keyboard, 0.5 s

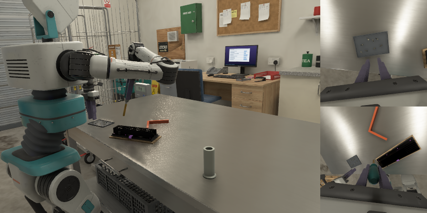R -189 256 1287, -30 93 24, 25 31 -91, 30. L -441 412 1449, 0 100 1, 81 1 -59, 29. Base. Camera 472, -1 25 97, 100 6 0

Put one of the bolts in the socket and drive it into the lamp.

R> a22 f4 w36 i1 q3 j1 x30
